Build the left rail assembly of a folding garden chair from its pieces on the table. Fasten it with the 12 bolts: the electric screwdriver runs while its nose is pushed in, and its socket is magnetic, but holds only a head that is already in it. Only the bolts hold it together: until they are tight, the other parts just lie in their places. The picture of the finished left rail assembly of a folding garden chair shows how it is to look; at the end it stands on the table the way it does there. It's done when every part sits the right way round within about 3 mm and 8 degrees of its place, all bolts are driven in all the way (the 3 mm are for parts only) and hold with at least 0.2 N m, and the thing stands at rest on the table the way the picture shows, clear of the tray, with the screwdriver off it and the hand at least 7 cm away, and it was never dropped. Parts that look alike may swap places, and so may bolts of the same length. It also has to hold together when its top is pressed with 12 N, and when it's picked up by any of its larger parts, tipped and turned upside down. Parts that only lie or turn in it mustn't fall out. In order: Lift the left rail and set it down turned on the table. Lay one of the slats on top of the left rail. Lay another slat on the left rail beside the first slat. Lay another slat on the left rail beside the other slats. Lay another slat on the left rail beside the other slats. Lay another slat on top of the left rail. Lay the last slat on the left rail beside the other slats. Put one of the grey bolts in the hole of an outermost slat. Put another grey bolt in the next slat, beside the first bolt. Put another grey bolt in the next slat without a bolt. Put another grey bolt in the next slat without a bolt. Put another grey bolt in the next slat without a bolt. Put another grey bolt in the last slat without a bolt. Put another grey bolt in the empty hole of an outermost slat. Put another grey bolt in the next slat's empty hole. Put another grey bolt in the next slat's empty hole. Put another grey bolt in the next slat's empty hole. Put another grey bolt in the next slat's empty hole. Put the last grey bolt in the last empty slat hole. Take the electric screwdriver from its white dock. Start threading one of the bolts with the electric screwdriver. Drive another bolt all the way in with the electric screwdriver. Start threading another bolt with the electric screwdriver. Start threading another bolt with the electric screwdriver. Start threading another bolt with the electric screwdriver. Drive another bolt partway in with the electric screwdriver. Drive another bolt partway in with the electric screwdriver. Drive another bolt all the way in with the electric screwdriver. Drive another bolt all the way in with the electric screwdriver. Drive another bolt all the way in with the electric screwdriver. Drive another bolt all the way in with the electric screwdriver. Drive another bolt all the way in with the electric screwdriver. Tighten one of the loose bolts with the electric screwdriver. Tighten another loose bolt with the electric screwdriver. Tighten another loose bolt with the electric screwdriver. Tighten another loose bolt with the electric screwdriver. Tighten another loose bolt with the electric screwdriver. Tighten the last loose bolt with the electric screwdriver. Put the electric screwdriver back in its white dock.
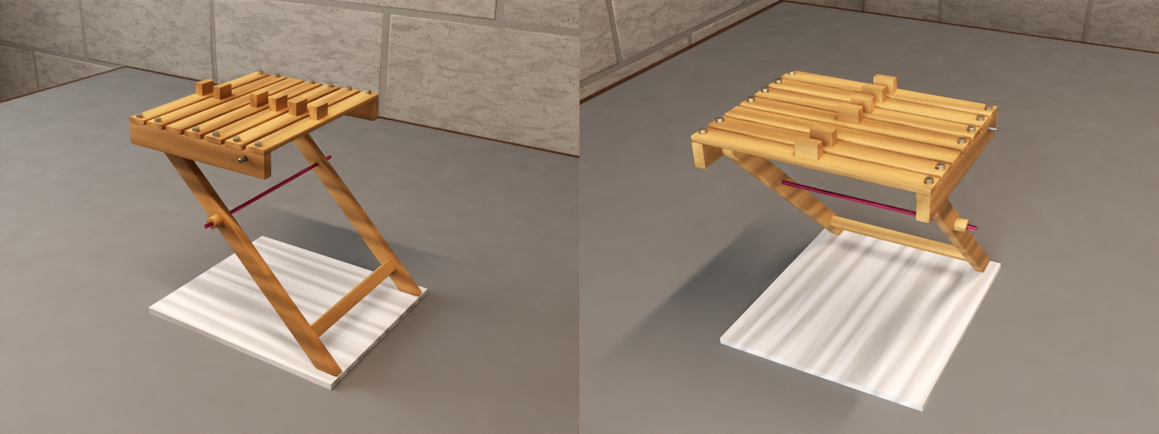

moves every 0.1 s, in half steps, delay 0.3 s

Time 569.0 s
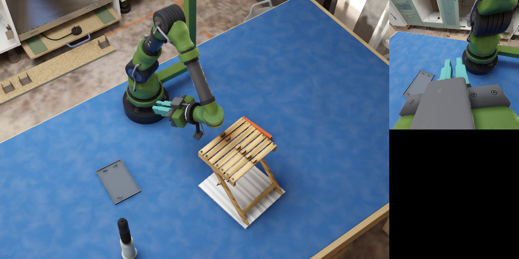C554 R473850524425541551555498583012e486776546

R449514413465530511500
R449510402470510511500
R451510397476492510500
R458516394482478508500
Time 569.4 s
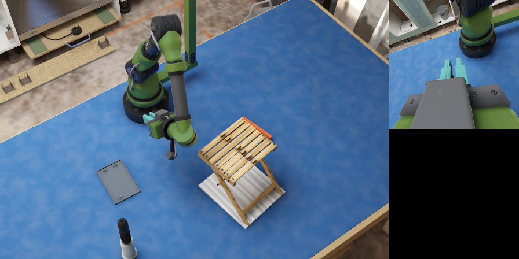C554 R465855515449554567584517551012e484778538

R470532402485478500500
R483560427479500492500
R491580454471524484500
R497578477469544483500
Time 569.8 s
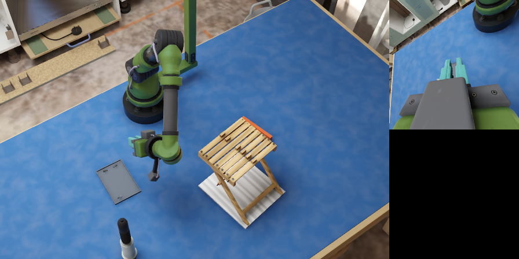C554 R455858493445561556582531547012e486784528

R500564491468554486500
R500552496468560488500
R499544494469562489500
R497536488470562491500e470492496
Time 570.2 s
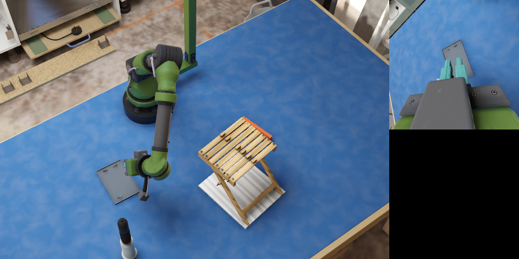C554 R452872482458575551591531528012e485789519

R494530485471562493500
R491524480473564492500e497502497
R488520477473564494500e518512492
R486516473473564494500e528518488
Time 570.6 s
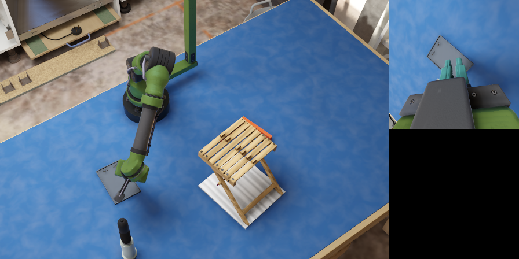C554 R452882480487588545594525478012e479789517

R484520472474562496500e530526485
R484534472476556495500e531536476
R485542476481546495500e527540471
R492538486488526498500
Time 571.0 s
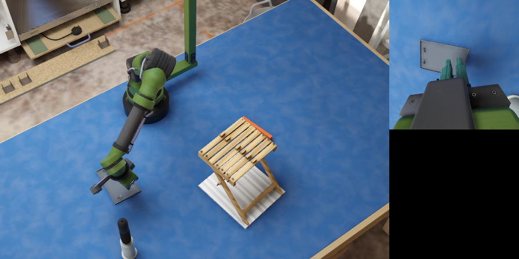C554 R449887476509596527573512433012e481791516

R498528496496510500500e513524485
R500514500
R500504500
hold
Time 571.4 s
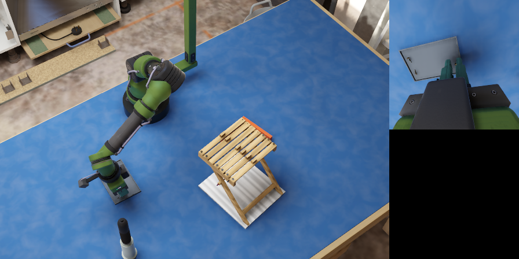C554 R446894471518598510547500412012e486798510

hold
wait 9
R500504500500498500500
R502508499500494500500e507512495
R502512499500494500500
